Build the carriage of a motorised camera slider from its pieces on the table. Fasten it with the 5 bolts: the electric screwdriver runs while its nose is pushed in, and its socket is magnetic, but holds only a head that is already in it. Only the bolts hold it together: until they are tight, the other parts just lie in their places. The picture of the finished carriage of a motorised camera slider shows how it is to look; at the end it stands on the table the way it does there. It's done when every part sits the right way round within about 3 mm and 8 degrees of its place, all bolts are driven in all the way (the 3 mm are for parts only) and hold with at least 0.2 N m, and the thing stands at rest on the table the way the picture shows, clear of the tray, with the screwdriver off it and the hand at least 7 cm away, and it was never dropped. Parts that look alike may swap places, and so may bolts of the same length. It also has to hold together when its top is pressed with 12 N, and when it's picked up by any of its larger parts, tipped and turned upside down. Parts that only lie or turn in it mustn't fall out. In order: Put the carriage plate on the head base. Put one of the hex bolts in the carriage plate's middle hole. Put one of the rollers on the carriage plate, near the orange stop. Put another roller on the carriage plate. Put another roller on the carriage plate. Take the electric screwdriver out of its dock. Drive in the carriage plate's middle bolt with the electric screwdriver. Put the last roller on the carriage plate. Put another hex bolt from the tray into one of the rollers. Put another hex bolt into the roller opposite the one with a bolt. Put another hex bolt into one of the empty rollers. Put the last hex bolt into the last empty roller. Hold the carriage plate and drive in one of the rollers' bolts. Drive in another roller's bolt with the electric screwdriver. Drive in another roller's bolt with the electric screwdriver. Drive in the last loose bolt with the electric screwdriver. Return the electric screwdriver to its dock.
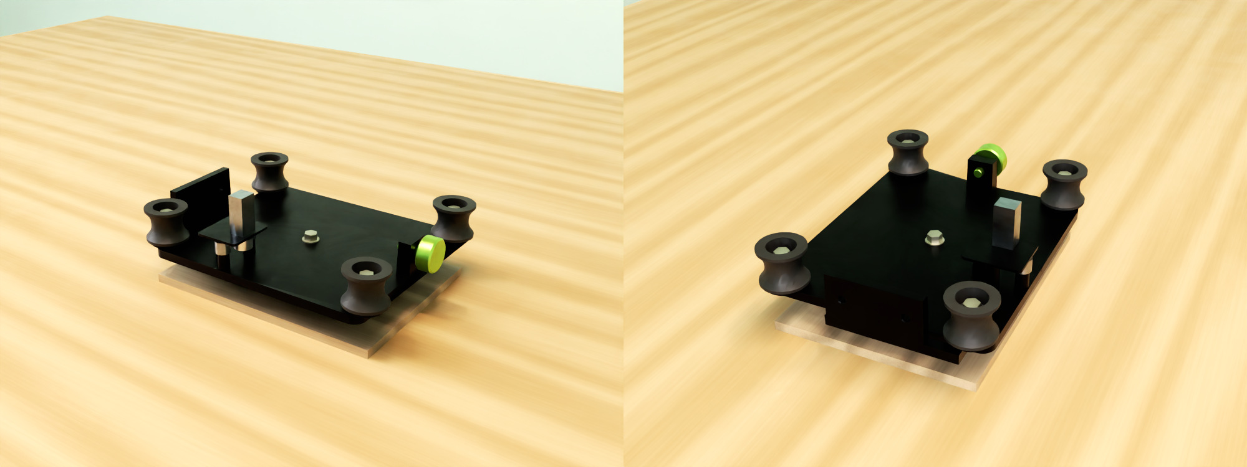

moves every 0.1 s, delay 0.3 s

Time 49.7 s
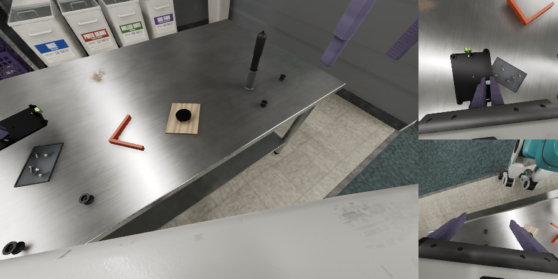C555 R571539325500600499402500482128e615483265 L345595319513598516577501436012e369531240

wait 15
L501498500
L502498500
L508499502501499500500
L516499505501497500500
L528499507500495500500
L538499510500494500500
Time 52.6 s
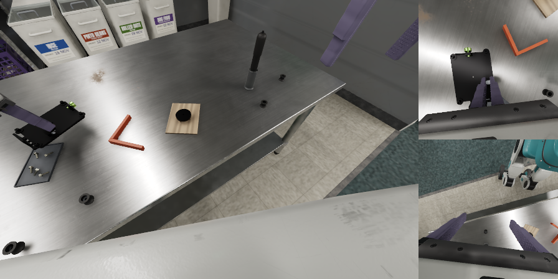C555 R571539325501600499402500482128e615483265 L377597328509598519588501452012e369531239

L548502512501492499500
L548499513501492499500
L548500513501492500500
L547500514501493500500e519494530
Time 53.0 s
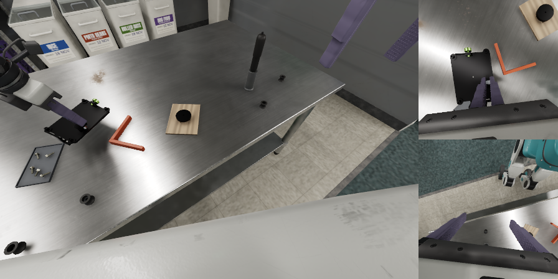C555 R571540325500600499402500482128e615483265 L400598335506598519594501465012e373530251

L548500514501493500500
L548499513501492500500
L548500512501492500500
L547500514501492500500
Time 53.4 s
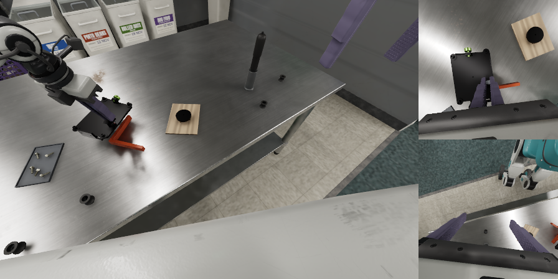C555 R571540325501600499402500482128e615483265 L419599340505598520597500475012e378529260

L546500514501492500500
L545500513501493500500
L540499510501494500500e531496522
L531499508501495500500
